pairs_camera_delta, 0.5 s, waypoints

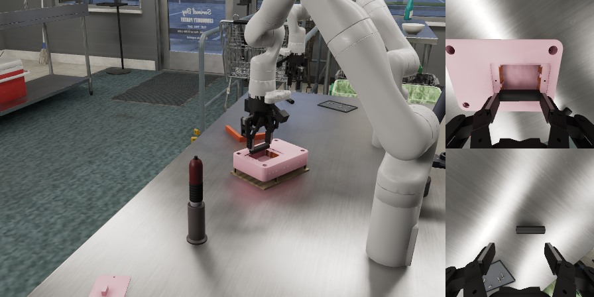R 316 -286 1935, -1 92 39, -29 -38 88, 79. L 109 -22 1274, -1 92 40, -76 26 -60, 66. Camera 579, 0 -92 -39

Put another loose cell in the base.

R: position x=-7 y=+13 z=+22 rotation rx=-0.3 ry=+0.5 rz=-0.1 | L: position x=-1 y=+8 z=+3 rotation rx=-0.8 ry=+0.5 rz=+0.1 grip=-3
